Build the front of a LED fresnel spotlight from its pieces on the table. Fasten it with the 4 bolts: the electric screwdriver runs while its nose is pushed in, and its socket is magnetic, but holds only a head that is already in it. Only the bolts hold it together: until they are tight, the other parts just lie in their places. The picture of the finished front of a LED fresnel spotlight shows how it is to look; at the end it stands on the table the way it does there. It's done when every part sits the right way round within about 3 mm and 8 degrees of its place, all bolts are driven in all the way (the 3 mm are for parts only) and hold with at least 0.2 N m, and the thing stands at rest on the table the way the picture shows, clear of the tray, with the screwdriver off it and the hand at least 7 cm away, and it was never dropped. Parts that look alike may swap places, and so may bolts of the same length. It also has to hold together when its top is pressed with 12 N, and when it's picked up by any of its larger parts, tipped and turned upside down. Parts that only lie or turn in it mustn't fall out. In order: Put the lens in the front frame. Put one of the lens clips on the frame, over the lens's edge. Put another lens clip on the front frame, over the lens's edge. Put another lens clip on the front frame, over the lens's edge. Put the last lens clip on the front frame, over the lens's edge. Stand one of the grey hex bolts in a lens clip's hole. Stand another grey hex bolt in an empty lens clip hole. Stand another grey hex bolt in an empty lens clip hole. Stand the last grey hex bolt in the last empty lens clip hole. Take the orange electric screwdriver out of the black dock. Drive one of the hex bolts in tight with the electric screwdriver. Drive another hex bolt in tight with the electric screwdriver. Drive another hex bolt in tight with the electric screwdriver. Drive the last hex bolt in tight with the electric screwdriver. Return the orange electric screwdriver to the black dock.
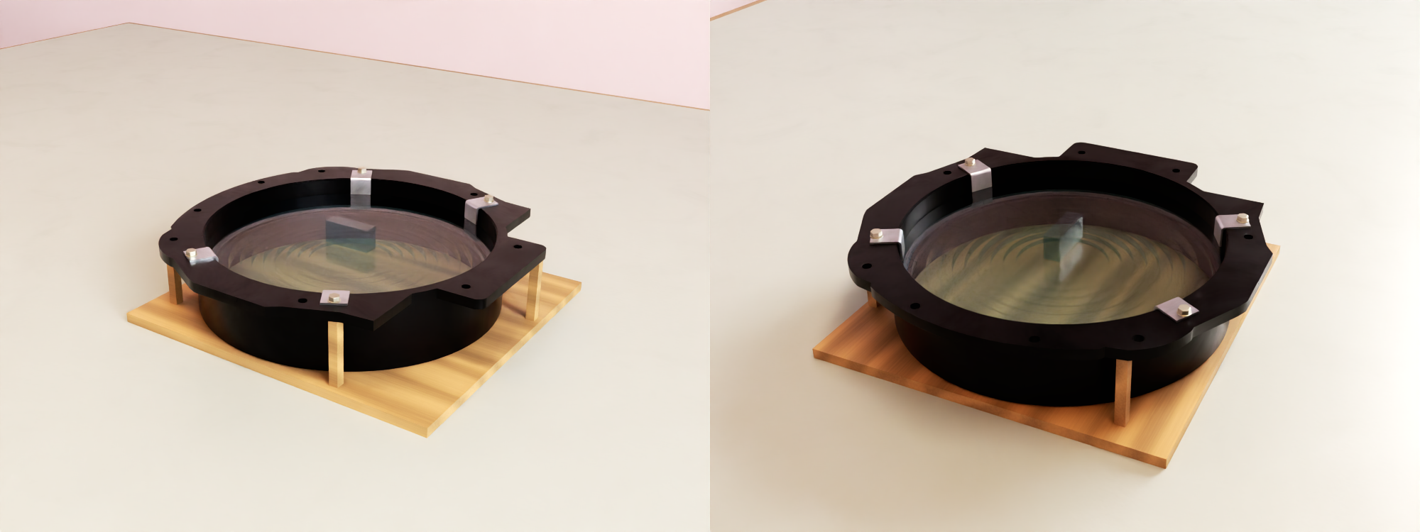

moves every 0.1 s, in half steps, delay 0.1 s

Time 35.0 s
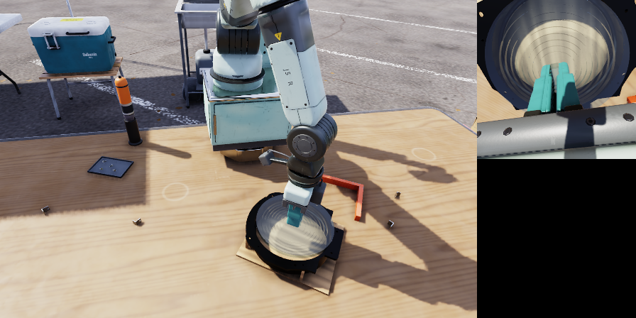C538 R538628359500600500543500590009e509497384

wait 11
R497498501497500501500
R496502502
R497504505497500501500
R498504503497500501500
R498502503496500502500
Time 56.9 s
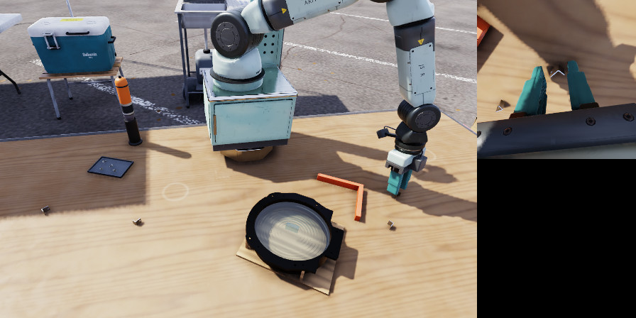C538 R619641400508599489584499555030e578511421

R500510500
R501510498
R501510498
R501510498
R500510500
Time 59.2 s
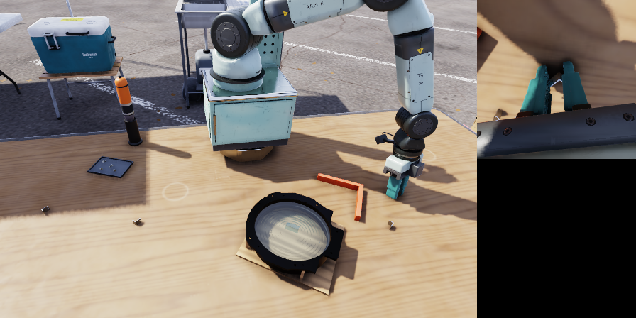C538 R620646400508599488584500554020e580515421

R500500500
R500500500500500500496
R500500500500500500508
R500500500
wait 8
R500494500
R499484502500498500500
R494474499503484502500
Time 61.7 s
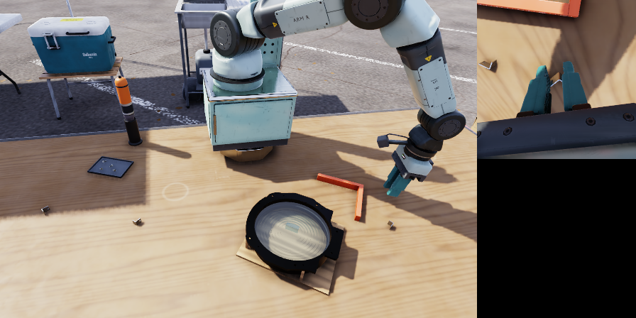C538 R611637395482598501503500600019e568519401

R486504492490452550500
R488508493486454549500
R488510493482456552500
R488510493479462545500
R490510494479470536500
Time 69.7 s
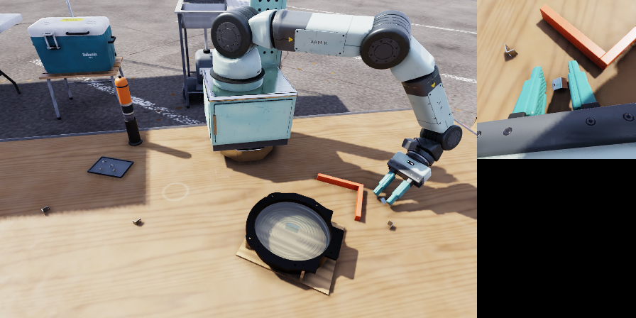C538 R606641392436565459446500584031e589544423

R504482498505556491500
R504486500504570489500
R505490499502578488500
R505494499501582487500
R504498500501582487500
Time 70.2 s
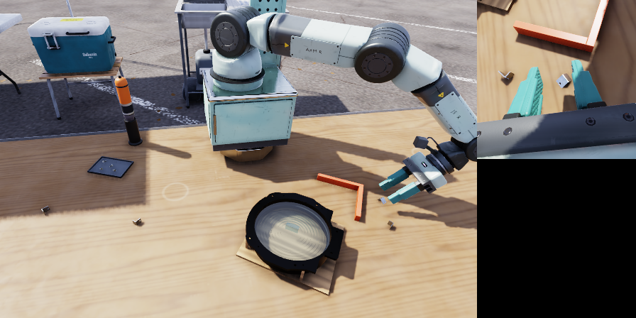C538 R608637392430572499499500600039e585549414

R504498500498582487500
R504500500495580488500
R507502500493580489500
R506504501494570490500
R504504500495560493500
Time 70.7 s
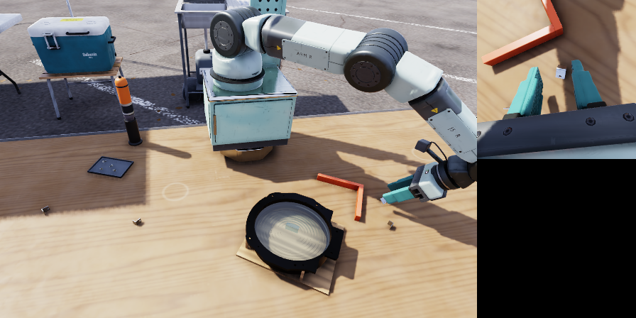C538 R609637392453579540564500577039e576549401

R503506502496544495500
R502508501496528495500
R502506501498514496500
hold
hold
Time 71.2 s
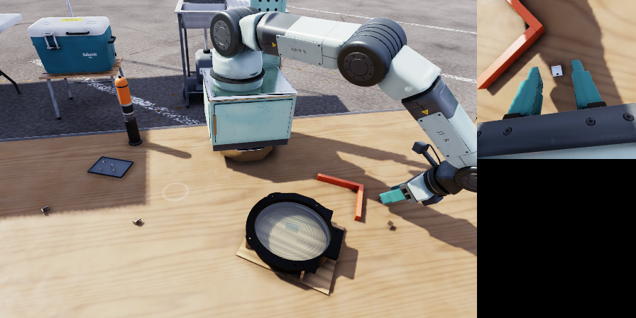C538 R610638392469582548583499556039e569543394

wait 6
R499500502500500500484
R498504503
R498506503
R495508504
R495508504
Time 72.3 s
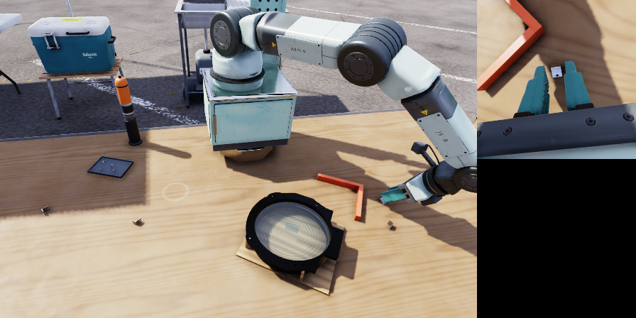C538 R609639393469582549583499555023e569543394

R495510504501500503500
R497510505
R497510505500502500500e494506494
R497510505
R497510505
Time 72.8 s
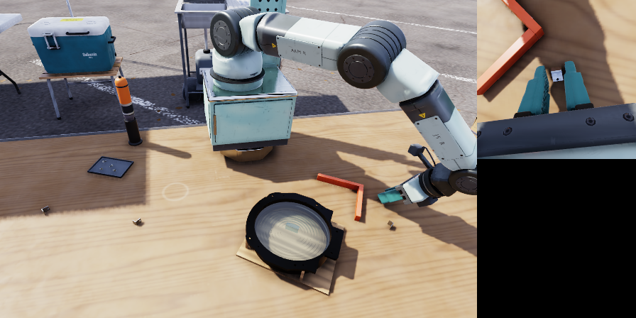C538 R608641394468581549584499555023e569544394

R497508505
R499506502
R500506500
R500504500
R500504500
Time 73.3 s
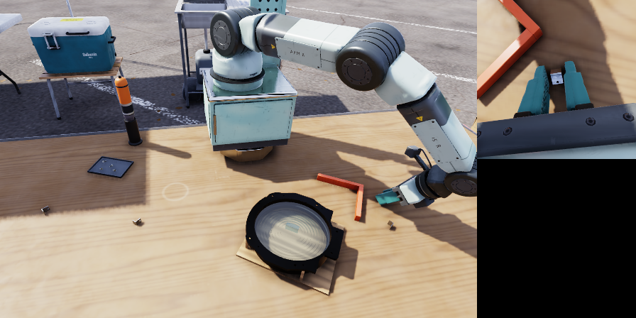C538 R608643395469581549584499554023e569545394

hold
R498504499
R498504499
R500500500
hold
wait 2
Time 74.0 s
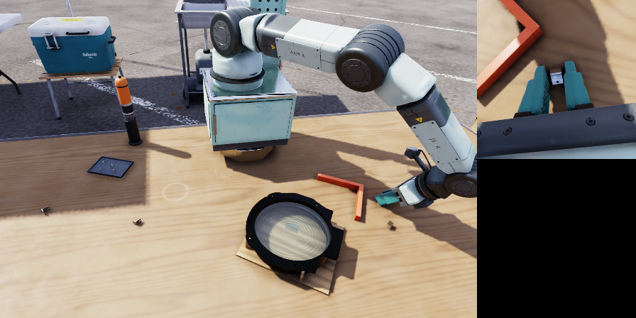C538 R608644395469581549584499554023e569545394

hold
hold
R500500500500500500489
hold
hold
R498500499500500500497
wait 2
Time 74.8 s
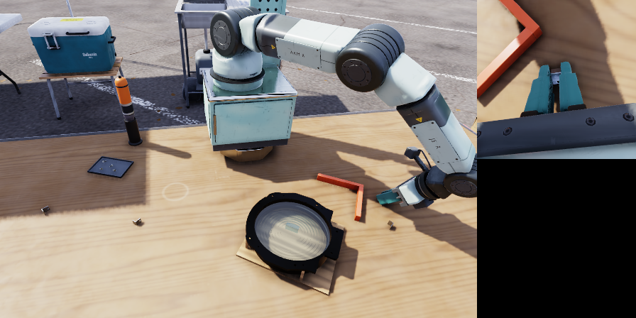C538 R608644395469581549584499555014e569545394

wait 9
R500496500
R499488502
R497474498497496498500
R488460493491488495500
R473452487482476487500
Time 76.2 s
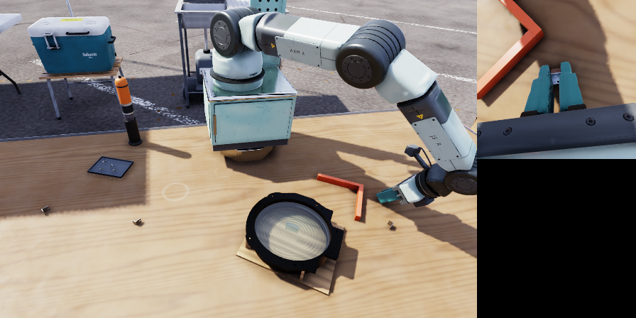C538 R607642395469582548583499555013e568542393

R457452482475464479500
R447456476470454471500
R440466475471450470500
R437470473475446467500
R435476472481442468500
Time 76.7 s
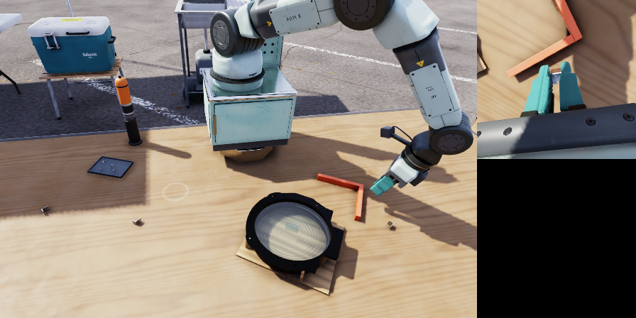C538 R597631390476595519561499579013e560514396

R432478470486438469500
R431480472491436472500
R425482471495434476500
R418486467499430486500
R414494465501426494500
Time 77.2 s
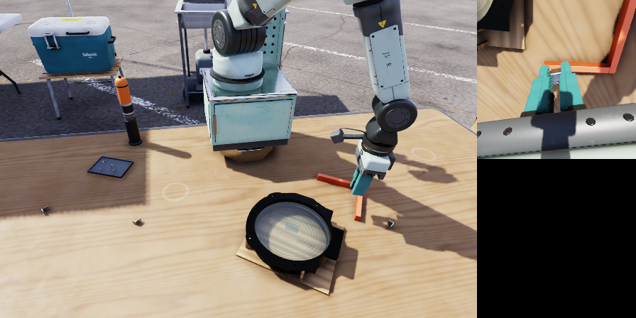C538 R579625382498600500510500600013e542496395

R414502465501426498500
R421512469500432500500
R438518476500446500500
R457522482500460500500
R476522489499478502500e484518484
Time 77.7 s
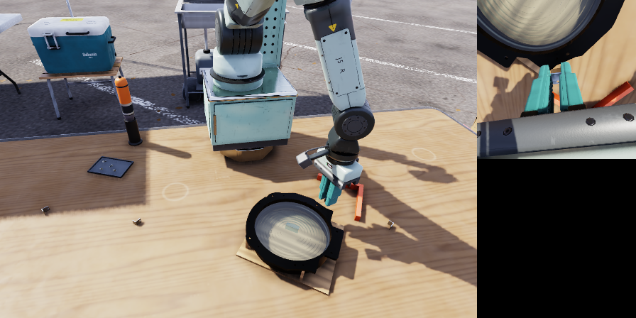C538 R559626374501600500452500588013e522496387

R491516495
hold
R500502500
hold
hold
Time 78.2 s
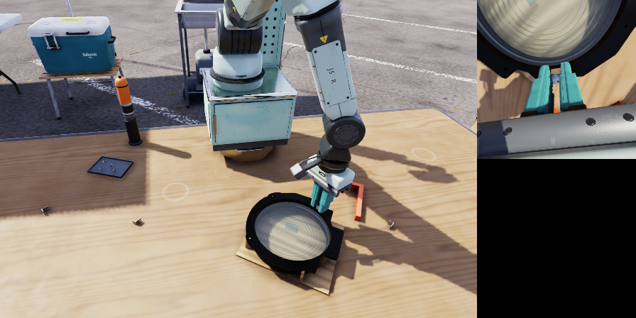C538 R556630372500600500443500582013e520499385

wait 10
R500502500501498498500
R498506499
R498510499
R500510500
R502508501
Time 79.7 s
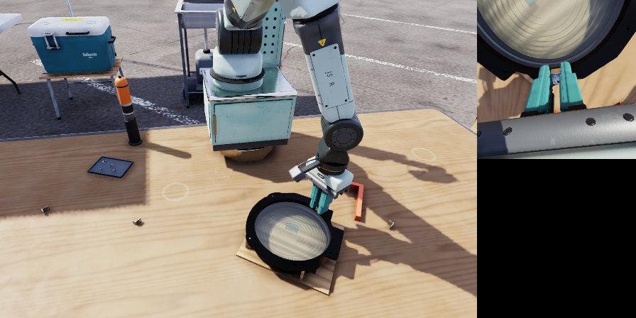C538 R555631372501600500443500582013e520499384

hold
R502504501
R502506501
R503506499
R501506498
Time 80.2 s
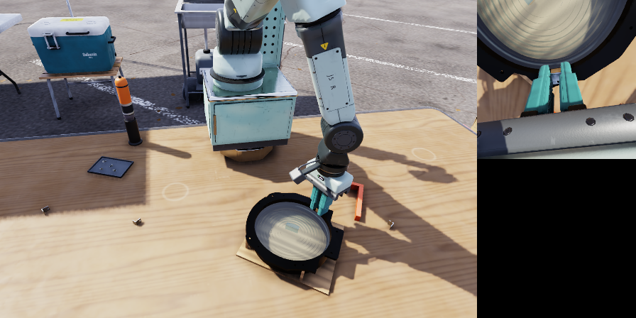C538 R556633373501600500443500582013e521501384

hold
R500502500500500500515
R500500500500500500507
hold
hold
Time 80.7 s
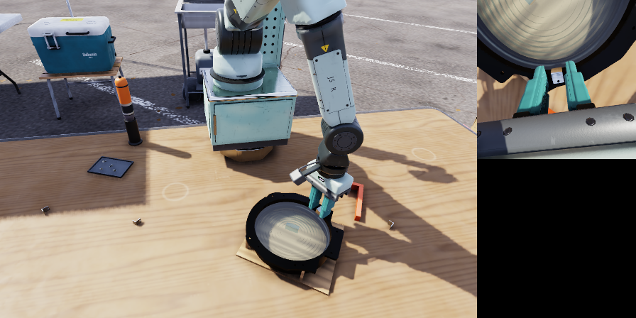C538 R556633372501600500443500582028e522501383

hold
hold
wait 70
R500496500
R500486500
R509474501500504500500
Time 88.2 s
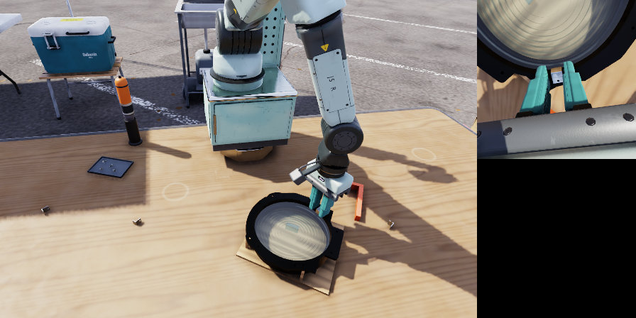C538 R556632372501600500443500582020e522501383

R528462500499510502500
R553462496498522503519
R578472492497534505500
R596488490496540507500
R603500492498544508500
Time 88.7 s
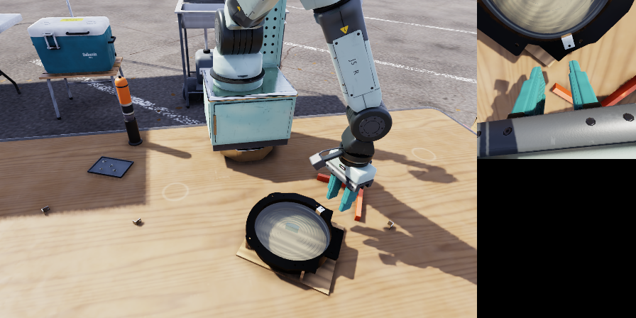C538 R569625371498600499459500591039e526497387

R600510495498544508500
R600516498498544508500
R603526501498544508500
R597536500500542507500
R582542498499536506500
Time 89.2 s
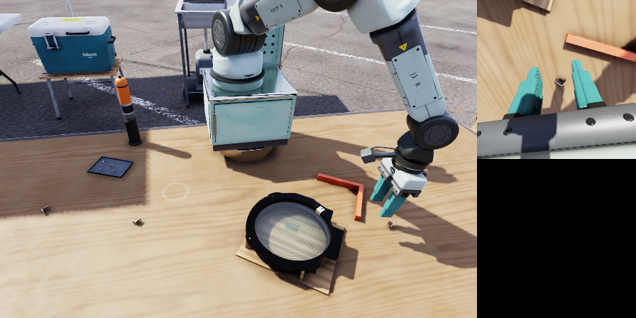C538 R595629371490599500497500600039e547508390

R564548497500528504500
R540544498499518502500
R519534499500508500500
R506522501
hold
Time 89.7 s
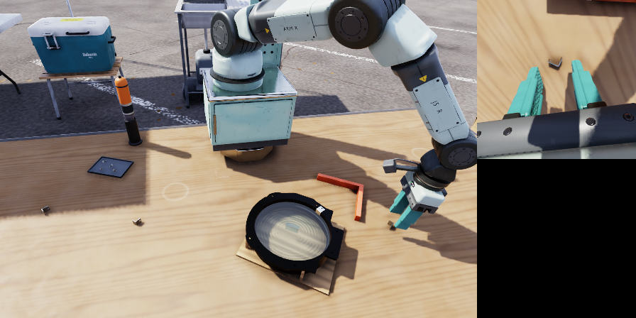C538 R607638371487599503515499599039e560524391

hold
hold
hold
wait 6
R500502500500500500491
R498506499
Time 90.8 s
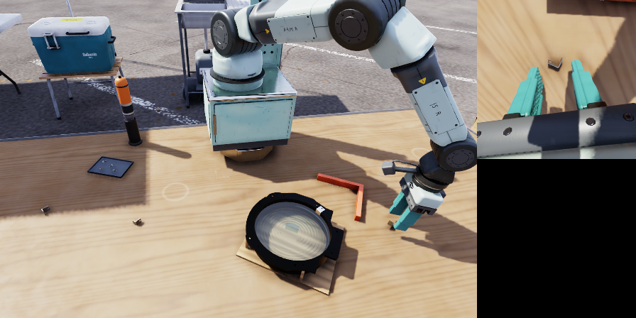C538 R607639371487599502515500599039e560524391

R498510499
R498510499
R500510500
R500510500
R500510500
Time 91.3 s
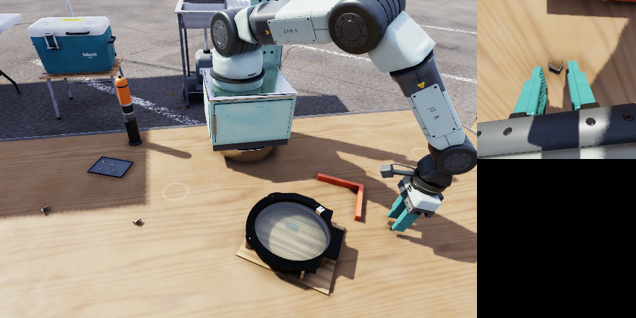C538 R606642371487599502515500599030e560526390

R497510501
R497510501
R497510501
R500508500
R502506501
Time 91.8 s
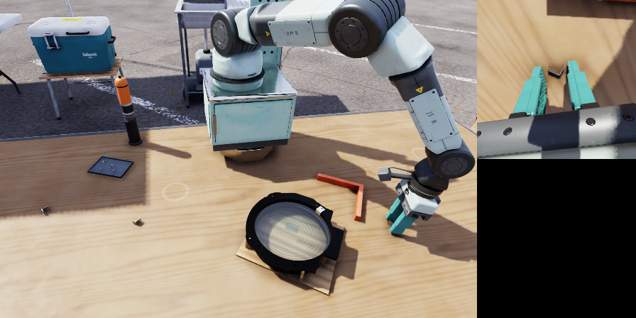C538 R606644371487599502515500599030e561527390

R502504501
R500504500
R500504500
R500504500
R500504500
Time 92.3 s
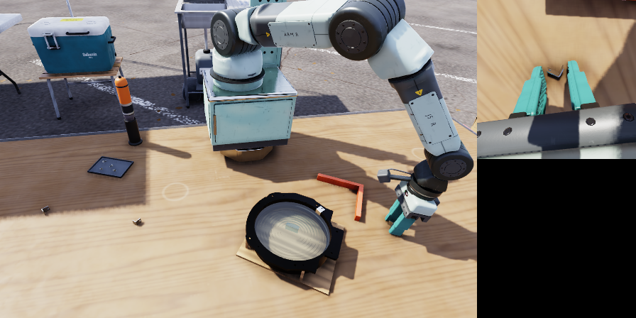C538 R606646371487599502515500599030e561529390

R500500500
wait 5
R499500502499500502488
hold
hold
hold
R500500500500500500497
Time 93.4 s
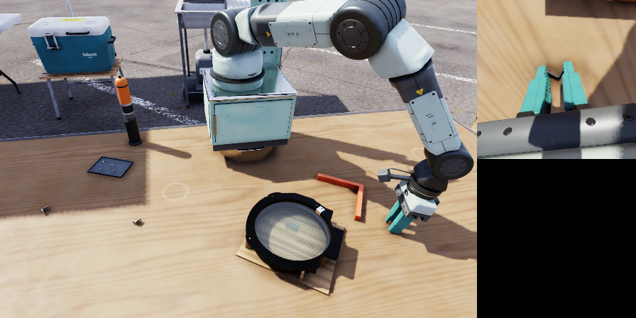C538 R606646371487599502515500599019e562528390

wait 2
R500500500500500500496
R500500500500500500508
hold
R500496500
R500490500501502498500
R500484500500504493500
R501486498497510482500
R500488500495516469500
R498490499492522458500
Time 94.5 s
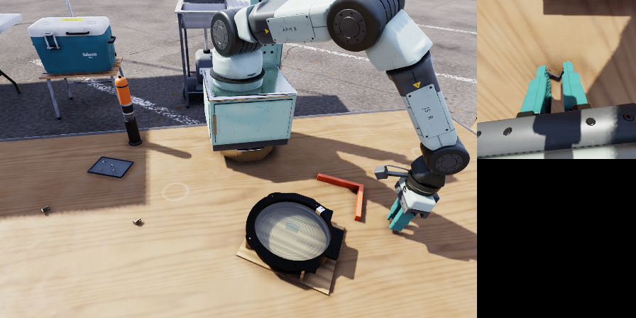C538 R606643371495600501520500598019e559525390

R500492500487526454500
R500496500485526450500
R502496501481526448500
R502496501479528449500
R504496500477528452500
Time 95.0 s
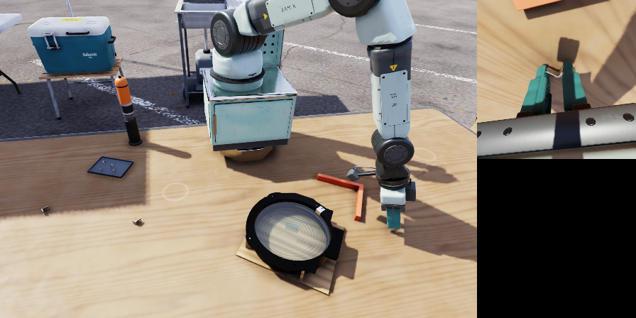C538 R606642371535592485541499591019e558512395

R502496497473526455500
R500498496473524459500
R499500497476522465500
R501504498482516476500
R500506500487510483500
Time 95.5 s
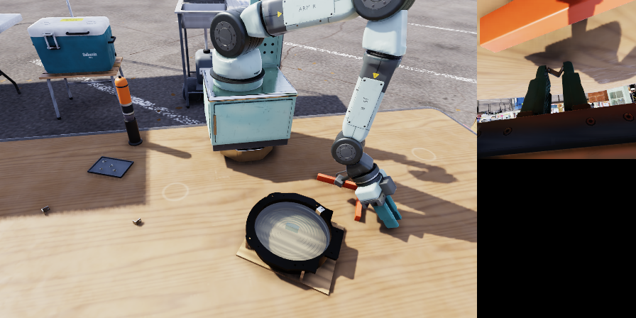C538 R606641370558570458560499580019e574519408

R500504500492506491500
hold
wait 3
R500502500
R500504500
R501506503
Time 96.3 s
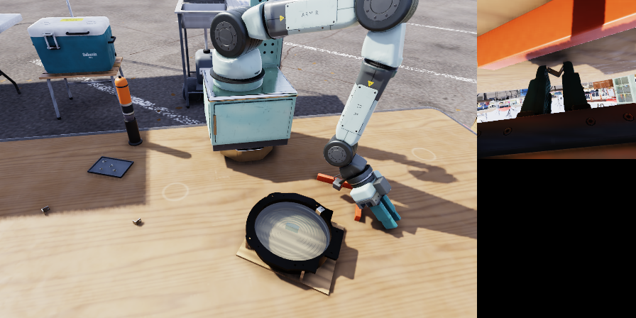C538 R605642370560564452563499578019e577524409

R499506502
R500506500
R499506497
R500504500
R500500500
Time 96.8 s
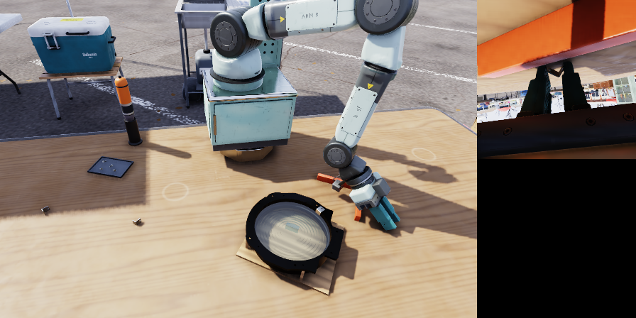C538 R605643371560564452563499578019e577525409

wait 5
R500500500500500500514
R500500500500500500512
hold
hold
hold
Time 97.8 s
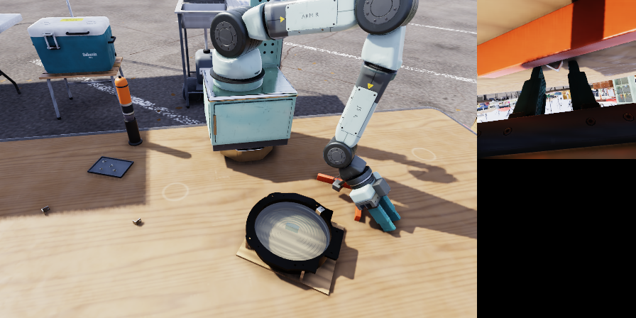C538 R605643371560564452563499578031e577525409

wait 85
R500498500
R500490500
R500482500502502504500
R500480500511512513500
R500480500521522524508
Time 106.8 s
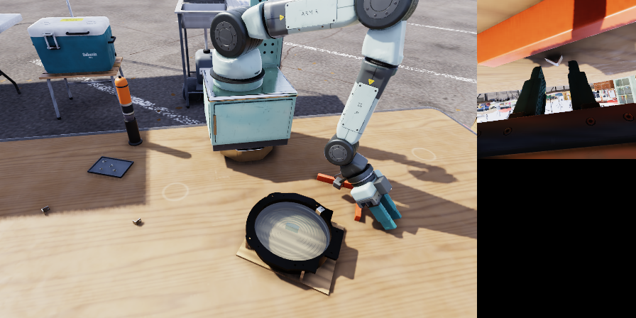C538 R605641371558566452564500577031e577523410

R498486499531532530500
R497490498538540534500
R498492499543544534500
R499492502545546530500
R495496501546550524500
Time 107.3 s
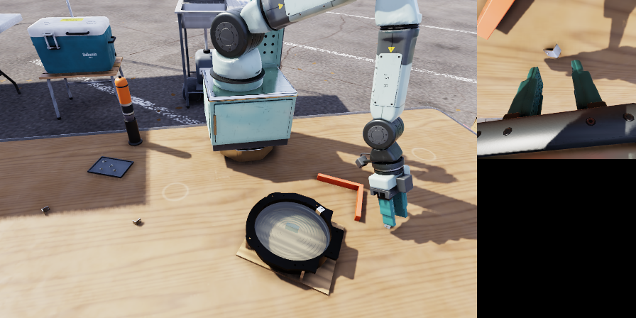C538 R605638370524590464585499553039e575510417

R495496504546552520500
R494496503547552515500
R494498503549552512500
R493500500548554505500
R495500501548558500500
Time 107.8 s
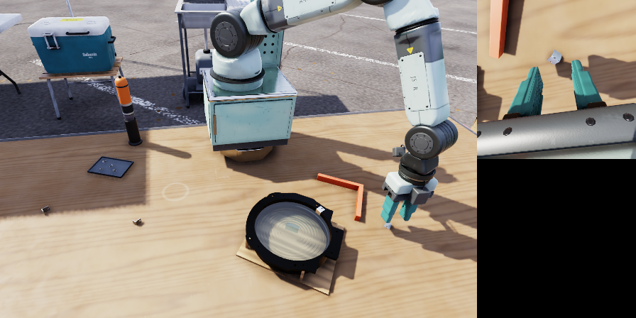C538 R604637371501600500600499509039e574513412

R495500501544558495500
R496500500543560493500
R497502501542556487500
R496504500542554483500
R497506501537544480500
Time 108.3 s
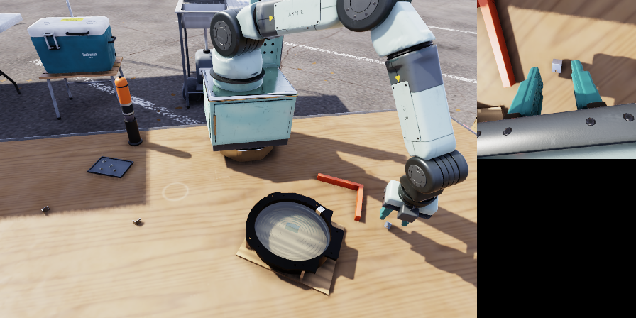C538 R603637371517592535591500458039e564521396

R498506499529534482500
R498508499520524486500
R500506500512514491500
R500504500
hold
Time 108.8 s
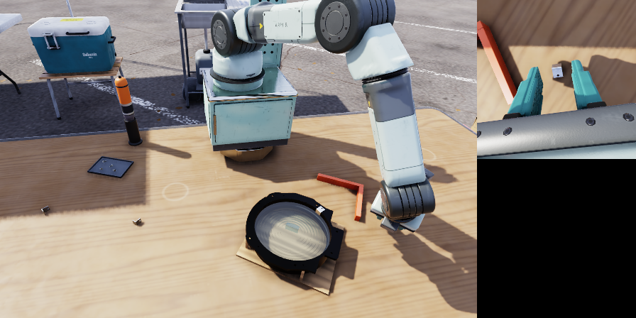C538 R603639371537581546578500438039e553526385

hold
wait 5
R500500500500500500485
R502502501
R501506503500502500500
R501508505
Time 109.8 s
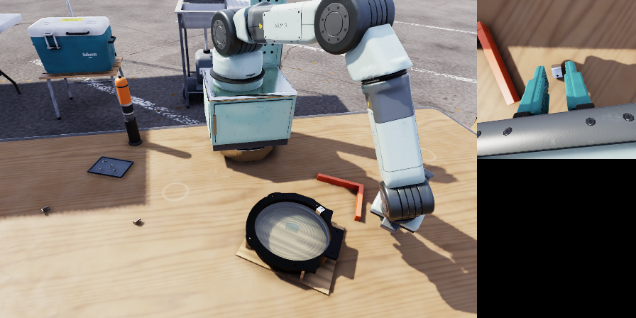C538 R603639371537581546578500438024e553526385

R501508505500502500500
R504508505
R504510505500502500500
R503510506
R501510505
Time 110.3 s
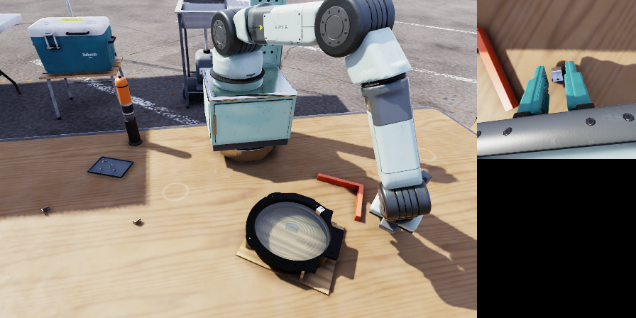C538 R604641372538581545577500436024e554527385

R502510504
R502510504
R502508504
R502506501
hold
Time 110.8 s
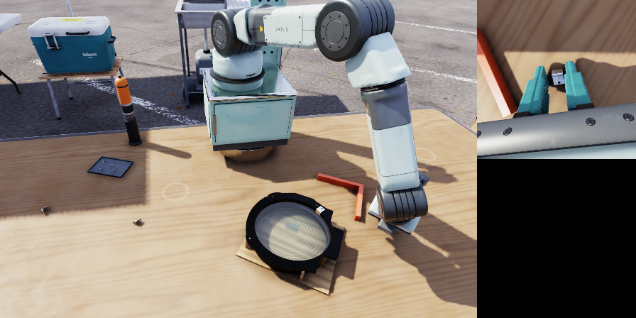C538 R604643373538581545577500436024e554529385

R500504500
hold
R500504500
hold
R500500500
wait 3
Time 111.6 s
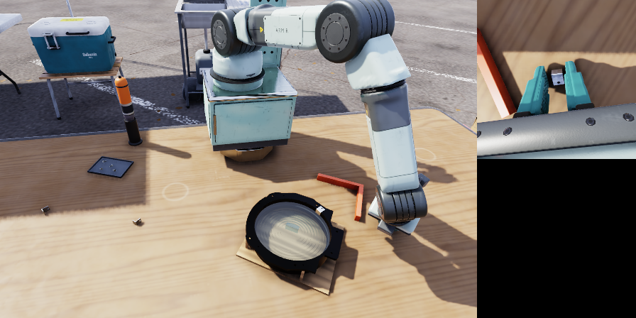C538 R604644373538581545577500436024e554530384

hold
hold
R500500500500500500488
hold
hold
hold
R500500500500500500497
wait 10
R500494500
R501486498
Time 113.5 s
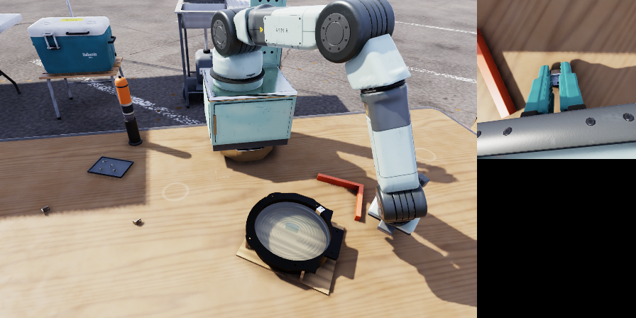C538 R604644373538581545577500436013e554530384

R496468495499498502500
R490452494498496503500
R474436485495492504500
R458432476492486507500
R440434468486478508500
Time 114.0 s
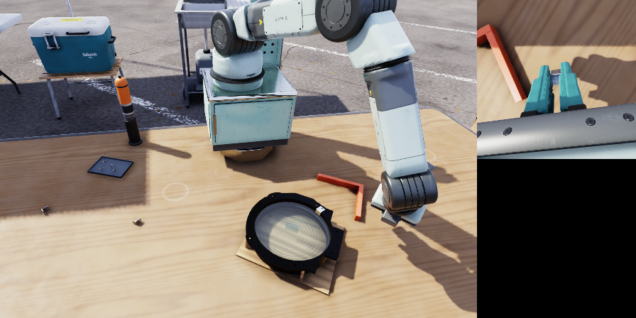C538 R601633371534583544579499439013e553522386

R427442463484474512500
R417454459481472512500
R413464455479470513500
R411476454477470512500
R412480452478470510500
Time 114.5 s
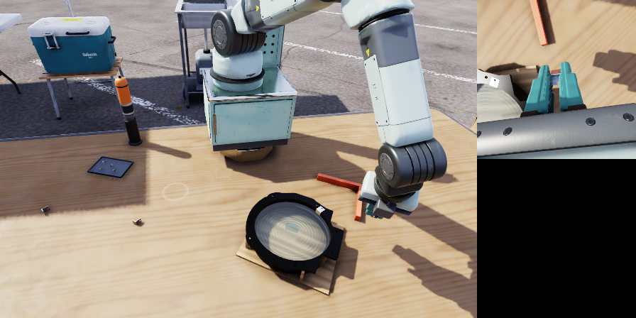C538 R581620361517592536591499459013e549508391

R412486452477468508500
R410492453477468508500
R408500452475468507500
R408508452474470506500
R411518454475470504500
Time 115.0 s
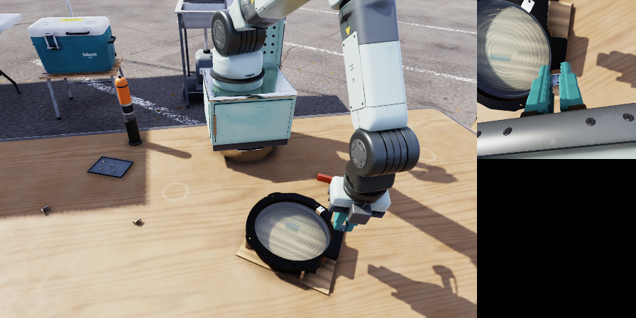C538 R558619348503598518599499487013e542501391

R419528456477472500500
R432536461481476501500
R450540471486484501500
R468538484491490499500
R483528493
